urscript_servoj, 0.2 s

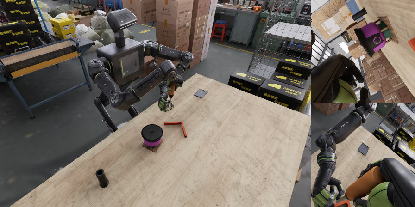R joints 79 15 -49 82 96 -96 -29, 461 7 301, -8 0 -100, -10 99 0, 27, tips 15 27 124, 24 71 125, 7 67 125, -10 43 56, -22 42 51. L joints 75 39 -116 123 -45 -47 31, 462 1 141, 97 -18 -14, 17 98 -2, 4, tips 17 -33 106, 18 -60 108, 7 -43 74, -10 -40 66, -22 -39 59. Torso joints 382. Base. Camera 950 -672 884, -52 57 -64, 74 67 -1
servoj([1.3729, 0.2601, -0.8479, 1.4228, 1.6716, -1.6788, -0.5014]) # right
rq_move(184) # right
set_thumb([0.015, 0.027, 0.124]) # right
set_index([0.024, 0.071, 0.125]) # right
set_middle([0.007, 0.067, 0.125]) # right
set_ring([-0.010, 0.043, 0.056]) # right
set_little([-0.022, 0.042, 0.051]) # right
servoj([1.3048, 0.6816, -2.0319, 2.1409, -0.7848, -0.8174, 0.5385]) # left
rq_move(246) # left
set_thumb([0.017, -0.033, 0.106]) # left
set_index([0.018, -0.060, 0.108]) # left
set_middle([0.007, -0.043, 0.074]) # left
set_ring([-0.010, -0.040, 0.066]) # left
set_little([-0.022, -0.039, 0.059]) # left
set_torso([0.382])
set_base([0.000, 0.000, 0.0000])

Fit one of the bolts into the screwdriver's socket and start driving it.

servoj([1.3778, 0.2601, -0.8452, 1.4267, 1.6758, -1.6827, -0.4939]) # right
rq_move(223) # right
set_thumb([0.017, 0.047, 0.118]) # right
set_index([0.022, 0.058, 0.122]) # right
set_middle([0.006, 0.059, 0.123]) # right
set_little([-0.021, 0.041, 0.051]) # right
set_middle([0.006, -0.043, 0.073]) # left
set_little([-0.022, -0.040, 0.059]) # left
set_base([0.000, 0.000, -0.0003])
